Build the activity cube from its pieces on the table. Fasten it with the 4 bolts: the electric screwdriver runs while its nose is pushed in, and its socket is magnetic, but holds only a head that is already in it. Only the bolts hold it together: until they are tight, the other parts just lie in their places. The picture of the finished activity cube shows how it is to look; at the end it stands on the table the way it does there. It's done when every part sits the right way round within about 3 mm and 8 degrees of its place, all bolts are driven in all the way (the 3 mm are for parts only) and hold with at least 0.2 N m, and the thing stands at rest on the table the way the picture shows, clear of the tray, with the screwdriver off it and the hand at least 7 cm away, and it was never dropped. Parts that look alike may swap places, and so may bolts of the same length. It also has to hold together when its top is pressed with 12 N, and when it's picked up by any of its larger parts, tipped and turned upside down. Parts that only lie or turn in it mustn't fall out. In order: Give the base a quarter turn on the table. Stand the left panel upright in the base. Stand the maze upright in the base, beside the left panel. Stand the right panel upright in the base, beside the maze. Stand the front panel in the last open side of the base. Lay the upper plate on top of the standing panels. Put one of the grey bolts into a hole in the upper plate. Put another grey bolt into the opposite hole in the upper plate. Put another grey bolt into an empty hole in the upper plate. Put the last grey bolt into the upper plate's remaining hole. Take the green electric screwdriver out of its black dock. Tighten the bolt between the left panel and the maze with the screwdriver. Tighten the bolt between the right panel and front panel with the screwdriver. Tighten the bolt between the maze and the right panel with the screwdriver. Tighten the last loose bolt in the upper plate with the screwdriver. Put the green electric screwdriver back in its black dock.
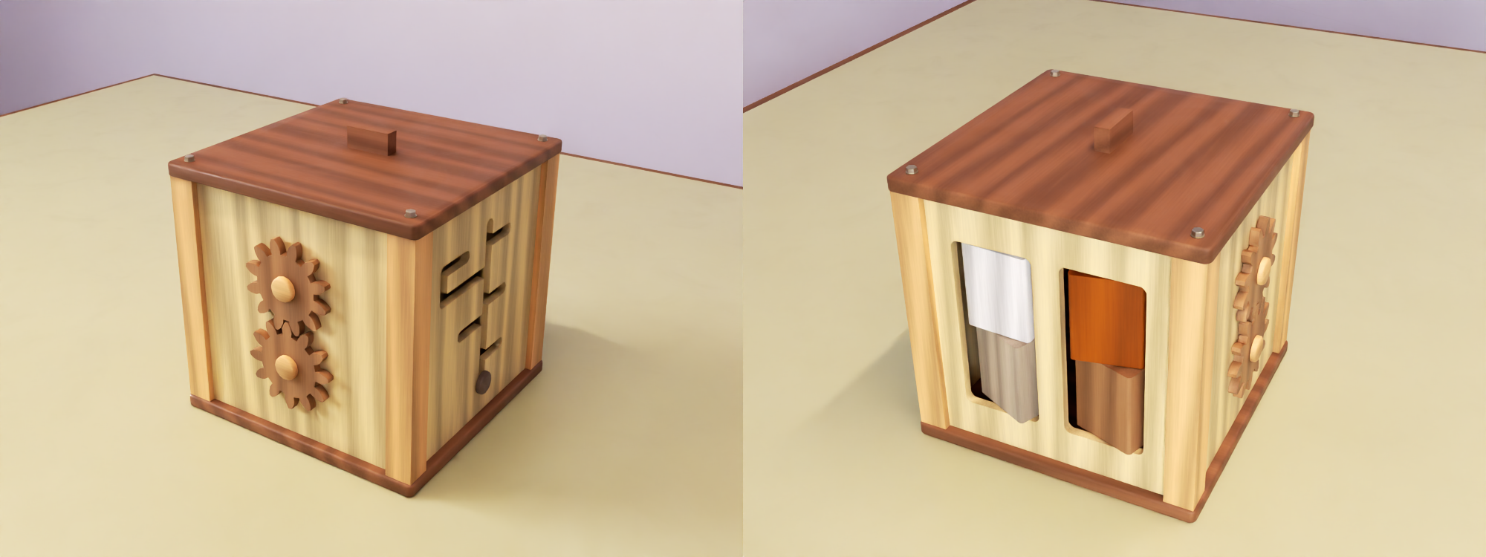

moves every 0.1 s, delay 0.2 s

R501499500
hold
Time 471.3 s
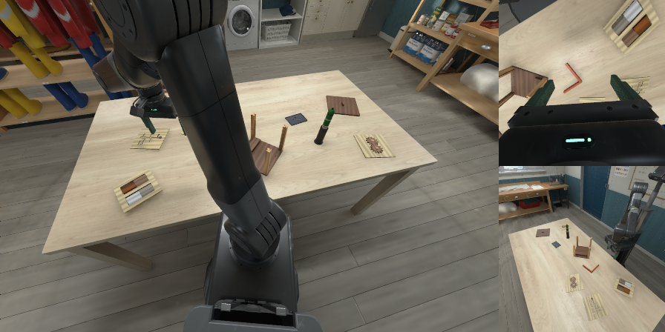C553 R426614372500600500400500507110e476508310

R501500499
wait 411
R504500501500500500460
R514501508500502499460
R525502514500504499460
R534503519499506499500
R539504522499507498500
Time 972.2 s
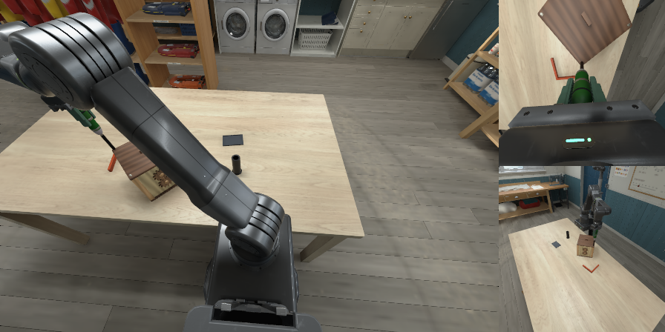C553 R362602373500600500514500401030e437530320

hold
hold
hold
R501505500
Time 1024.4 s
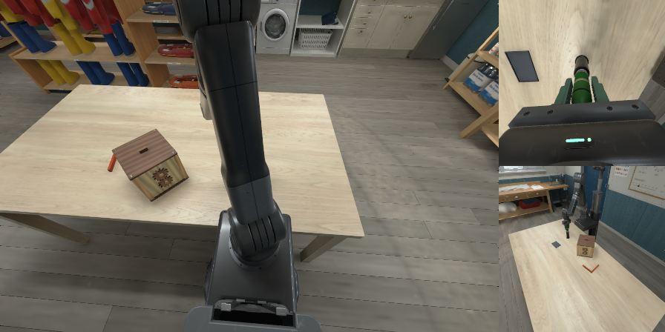C553 R483648379499600500514500401046e486512328

hold
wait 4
R500495500
R500485500
R500475499
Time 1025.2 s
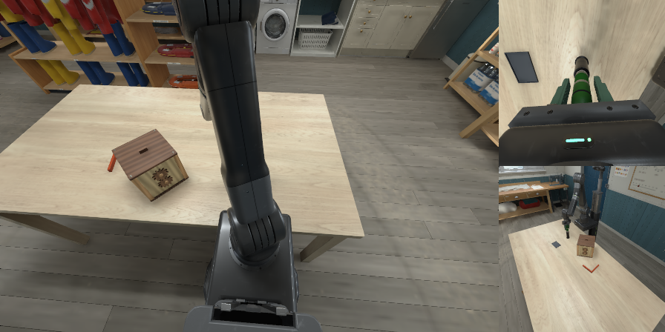C553 R483647379500600500514500401046e486511327

R501468498
R501465499
R500464500
R500466500
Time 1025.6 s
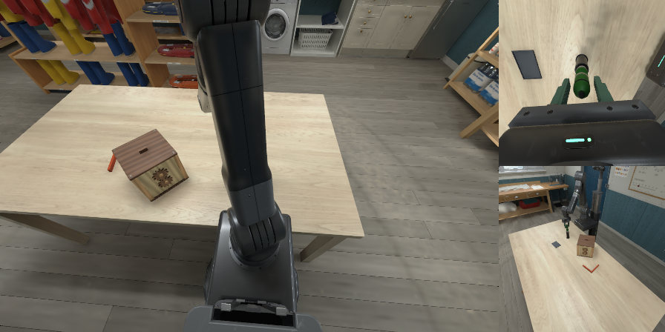C553 R483636379500600500514500401046e490507316

R500470499
R500478499
R500489500
R500497500
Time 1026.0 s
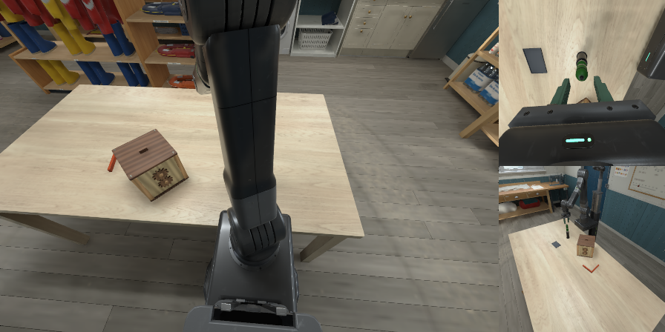C553 R483622379500600500514500401046e494505307

hold
hold
hold
hold
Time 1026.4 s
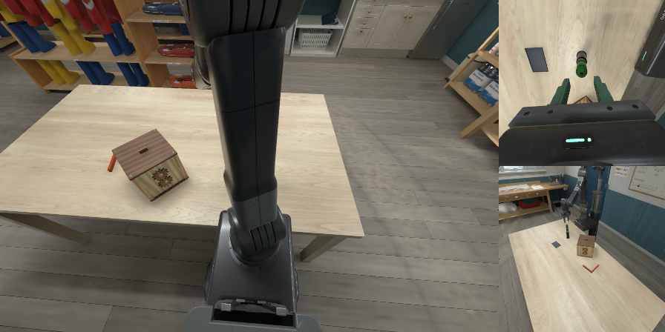C553 R482620379500600500514500401046e494505306

hold
hold
hold
hold
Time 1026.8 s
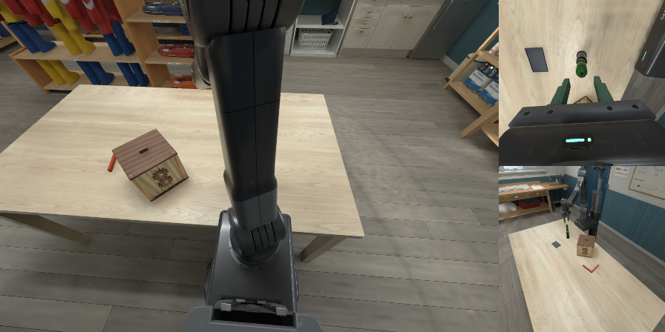C553 R482620379500600500514500401046e494505306

hold
hold
hold
hold
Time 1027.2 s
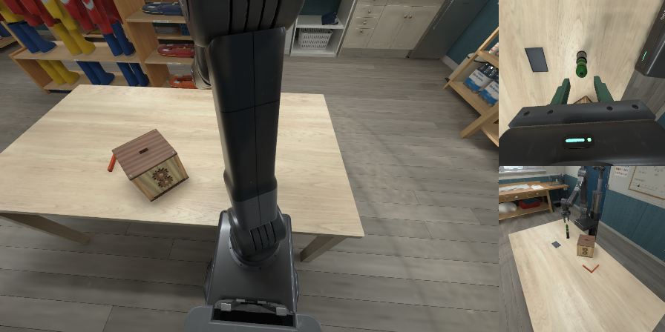C553 R482620379500600500514500401046e494505306

done
